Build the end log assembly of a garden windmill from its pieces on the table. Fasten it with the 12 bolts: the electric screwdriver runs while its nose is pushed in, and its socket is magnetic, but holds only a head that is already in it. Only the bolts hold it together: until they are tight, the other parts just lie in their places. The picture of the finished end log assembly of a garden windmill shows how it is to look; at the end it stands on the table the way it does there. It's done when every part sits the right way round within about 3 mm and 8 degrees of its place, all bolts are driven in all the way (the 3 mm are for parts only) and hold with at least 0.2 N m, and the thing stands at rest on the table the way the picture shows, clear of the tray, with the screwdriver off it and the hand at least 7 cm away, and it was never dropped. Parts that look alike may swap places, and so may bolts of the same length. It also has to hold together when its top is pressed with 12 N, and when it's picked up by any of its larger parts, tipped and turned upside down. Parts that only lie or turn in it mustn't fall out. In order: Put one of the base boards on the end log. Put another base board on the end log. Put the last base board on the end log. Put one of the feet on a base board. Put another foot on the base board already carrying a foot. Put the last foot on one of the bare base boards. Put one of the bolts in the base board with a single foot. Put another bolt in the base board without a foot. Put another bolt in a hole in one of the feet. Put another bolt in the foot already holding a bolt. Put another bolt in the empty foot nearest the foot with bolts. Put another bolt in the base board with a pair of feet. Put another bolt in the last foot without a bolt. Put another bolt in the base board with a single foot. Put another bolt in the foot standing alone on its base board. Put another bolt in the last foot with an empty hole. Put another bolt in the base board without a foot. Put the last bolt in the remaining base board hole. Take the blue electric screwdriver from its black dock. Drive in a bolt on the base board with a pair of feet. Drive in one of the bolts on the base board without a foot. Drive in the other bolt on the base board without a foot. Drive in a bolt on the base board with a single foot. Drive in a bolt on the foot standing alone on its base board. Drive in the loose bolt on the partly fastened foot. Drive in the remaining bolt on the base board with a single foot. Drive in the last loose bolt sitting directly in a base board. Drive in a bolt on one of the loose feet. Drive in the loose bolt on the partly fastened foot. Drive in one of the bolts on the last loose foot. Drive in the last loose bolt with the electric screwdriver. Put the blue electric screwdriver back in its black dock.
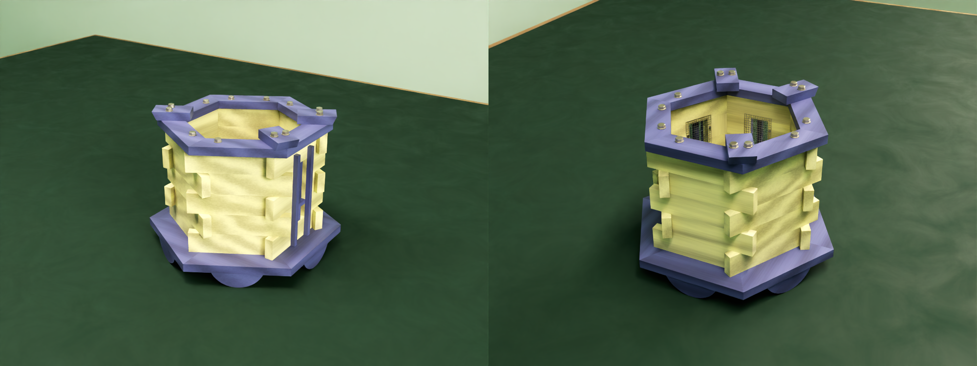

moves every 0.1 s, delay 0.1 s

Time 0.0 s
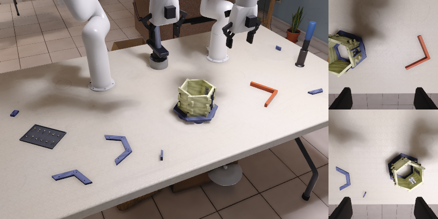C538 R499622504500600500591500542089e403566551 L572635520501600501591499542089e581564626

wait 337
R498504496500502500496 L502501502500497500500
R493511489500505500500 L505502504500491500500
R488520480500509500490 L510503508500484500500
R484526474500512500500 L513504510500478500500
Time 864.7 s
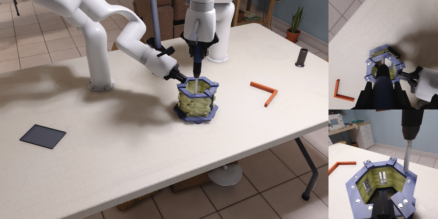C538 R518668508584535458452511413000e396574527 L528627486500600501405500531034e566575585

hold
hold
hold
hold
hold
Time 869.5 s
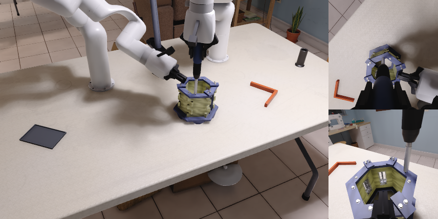C538 R518668508584535458452511413000e396574527 L528628486500600501405500531034e566575585

hold
hold
Le497499503
L501506501
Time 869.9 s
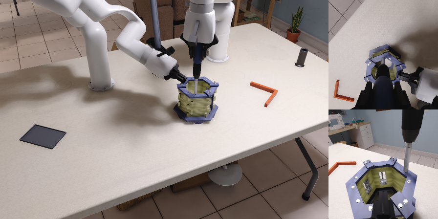C538 R518668508584535458452511413000e396574527 L528628486500600501405500531034e566575585

L500506501
L500507500
L500507500
hold
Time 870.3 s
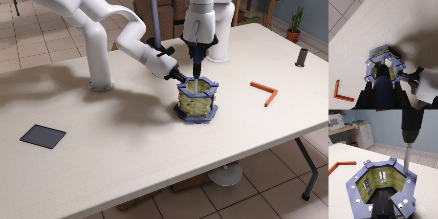C538 R518668508584535458452511413000e396574527 L528628486500600500405500532034e565574586

L500507500
L500508500
hold
hold
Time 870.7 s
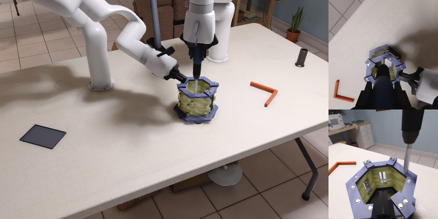C538 R518668508584535458452511413000e396574527 L528628486500600500405500531034e565574585

hold
hold
L501508500
hold
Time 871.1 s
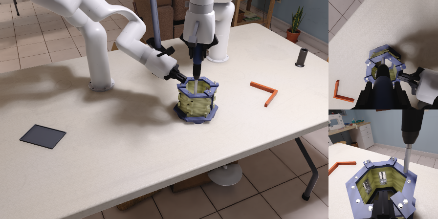C538 R518668508584535458452511413000e396574527 L528629486500600500405500531034e565574585

hold
hold
hold
L500508501
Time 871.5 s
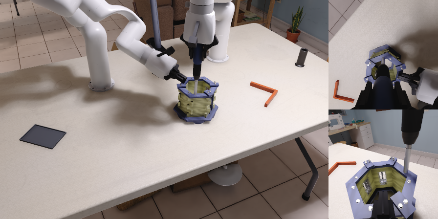C538 R518668508584535458452511413000e396574527 L528629486500600500405500532034e565574585

hold
hold
hold
L500508500
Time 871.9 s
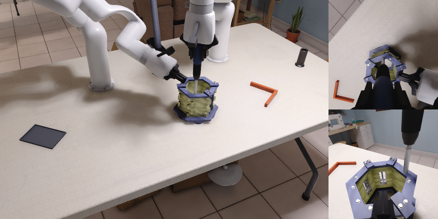C538 R518668508584535458452511413000e396574527 L528629486500600500405500531034e565574586

hold
hold
hold
hold
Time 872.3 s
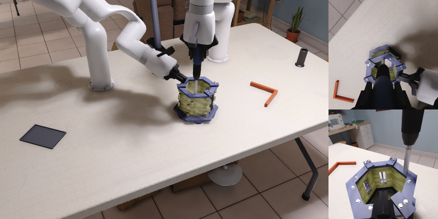C538 R518668508584535458452511413000e396574527 L528629486500600500405500531034e565574586

L501508500
hold
hold
L500508500
